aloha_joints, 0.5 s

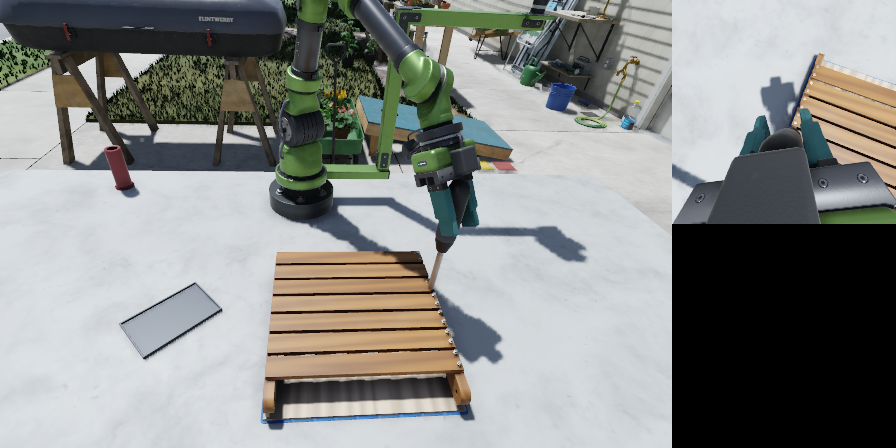R joints -34 6 0 112 -13 34 -3, 390 252 216, 47 27 -84, 51 -86 0, 38. Camera 838 10 551, -80 8 -60, 7 100 5
[-0.589, 0.105, 0.002, 1.956, -0.223, 0.593, -0.051, 0.40]

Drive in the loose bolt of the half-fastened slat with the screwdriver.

[-0.592, 0.104, 0.000, 1.948, -0.235, 0.614, -0.039, 0.00]
